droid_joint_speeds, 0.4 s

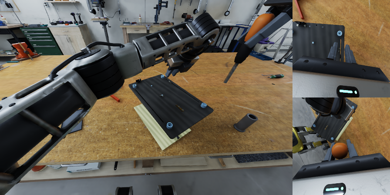R joints 145 61 -119 84 -43 95 131, 425 -299 380, 12 48 -87, 97 -25 0, 34. L joints 94 -23 -75 46 -127 100 82, 534 -133 219, 47 16 -87, 33 -95 0, 24. Torso joints 324. Base. Head -2 42. Camera 124 -3 444, 74 -3 -67, -3 -100 0

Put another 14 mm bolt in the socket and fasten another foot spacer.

[0.00, 0.00, 0.00, 0.00, 0.00, 0.00, 0.00, 0.78, -0.11, 0.02, -0.08, 0.08, -0.04, -0.01, 0.15, 0.82, 0.000, 0.000, 0.000, 0.000, 0.00, 0.00]
